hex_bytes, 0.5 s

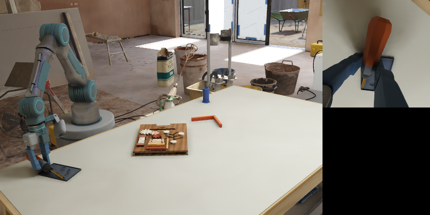R -513 682 1284, 9 99 -7, 57 0 82, 33. Base. Camera 713, -2 34 94, 100 5 0

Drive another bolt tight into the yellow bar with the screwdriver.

8017FB7E1800800800C85800800800
